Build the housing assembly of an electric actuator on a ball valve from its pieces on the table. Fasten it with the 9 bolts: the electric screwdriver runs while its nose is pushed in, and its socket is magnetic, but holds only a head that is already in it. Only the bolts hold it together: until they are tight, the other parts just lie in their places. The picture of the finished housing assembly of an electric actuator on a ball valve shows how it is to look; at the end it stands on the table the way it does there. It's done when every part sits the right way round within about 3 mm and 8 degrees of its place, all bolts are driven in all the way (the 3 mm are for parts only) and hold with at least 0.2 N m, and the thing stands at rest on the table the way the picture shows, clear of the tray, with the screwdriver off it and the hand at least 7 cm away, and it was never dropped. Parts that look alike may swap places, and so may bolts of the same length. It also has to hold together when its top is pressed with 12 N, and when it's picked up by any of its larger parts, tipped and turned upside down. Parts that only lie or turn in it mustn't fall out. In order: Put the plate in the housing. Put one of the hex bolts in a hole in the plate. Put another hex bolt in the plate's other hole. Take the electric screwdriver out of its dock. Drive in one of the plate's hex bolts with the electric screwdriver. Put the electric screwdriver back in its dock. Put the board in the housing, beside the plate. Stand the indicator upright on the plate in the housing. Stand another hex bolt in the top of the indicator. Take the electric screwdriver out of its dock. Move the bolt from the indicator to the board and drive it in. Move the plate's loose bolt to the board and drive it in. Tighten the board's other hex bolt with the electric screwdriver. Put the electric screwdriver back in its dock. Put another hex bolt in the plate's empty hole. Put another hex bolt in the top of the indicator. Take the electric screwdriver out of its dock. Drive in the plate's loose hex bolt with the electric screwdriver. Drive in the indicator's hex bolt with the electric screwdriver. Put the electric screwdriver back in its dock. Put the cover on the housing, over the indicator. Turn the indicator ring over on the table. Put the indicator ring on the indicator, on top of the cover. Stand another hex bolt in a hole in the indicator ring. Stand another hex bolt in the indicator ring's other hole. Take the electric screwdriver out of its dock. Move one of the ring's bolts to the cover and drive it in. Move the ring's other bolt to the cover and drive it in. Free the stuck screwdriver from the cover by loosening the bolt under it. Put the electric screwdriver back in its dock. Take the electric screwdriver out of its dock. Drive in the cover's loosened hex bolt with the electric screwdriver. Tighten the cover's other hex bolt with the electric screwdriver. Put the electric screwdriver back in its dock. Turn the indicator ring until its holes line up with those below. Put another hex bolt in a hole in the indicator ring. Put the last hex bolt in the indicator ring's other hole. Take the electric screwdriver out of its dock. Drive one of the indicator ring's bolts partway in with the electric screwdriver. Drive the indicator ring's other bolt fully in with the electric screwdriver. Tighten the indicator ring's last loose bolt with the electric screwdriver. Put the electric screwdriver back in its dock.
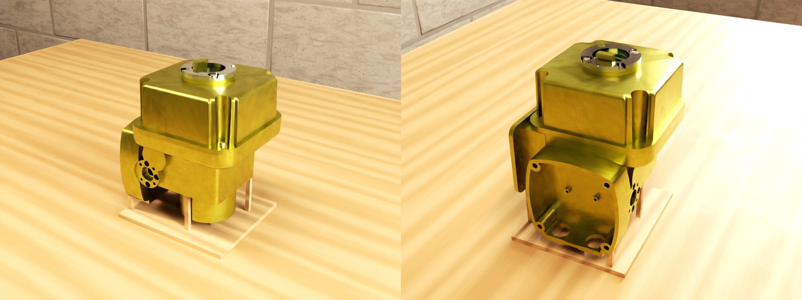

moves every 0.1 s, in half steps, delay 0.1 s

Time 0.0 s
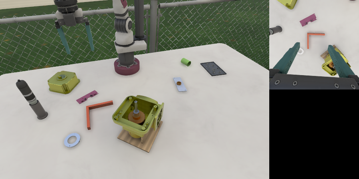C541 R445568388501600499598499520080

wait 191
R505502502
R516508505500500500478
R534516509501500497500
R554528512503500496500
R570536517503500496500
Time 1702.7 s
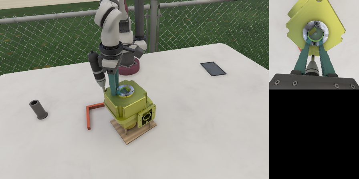C541 R479591355494600503481502402027

R507518501501500486500
hold
hold
hold
hold
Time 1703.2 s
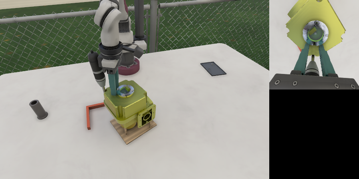C541 R479591355494600503481502402027

hold
hold
hold
hold
hold
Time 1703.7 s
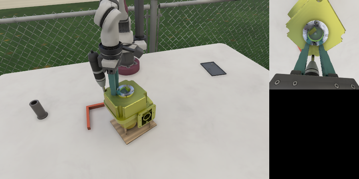C541 R479591355494600503481502402027

hold
hold
hold
R507520501500500484500
hold
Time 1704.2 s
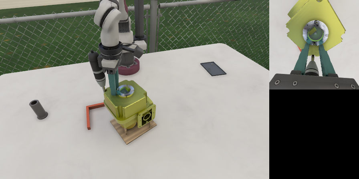C541 R479591355495600503481502402027

R508522502499500482500
hold
hold
hold
hold
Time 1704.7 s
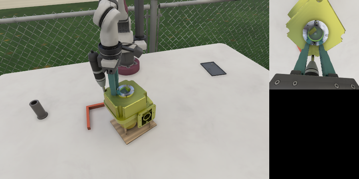C541 R479591355496600502482501402027

hold
hold
hold
hold
hold
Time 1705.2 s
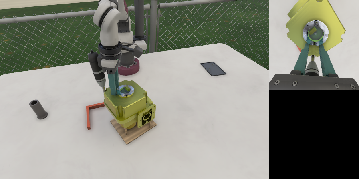C541 R479591355496600502481501402027

hold
hold
hold
hold
R510520501501500481500
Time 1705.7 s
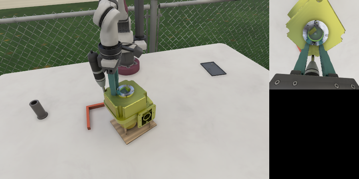C541 R479591355496600502481501402027

R510520501500500479500
R510518501500500479500
hold
R510516501502498478500
hold
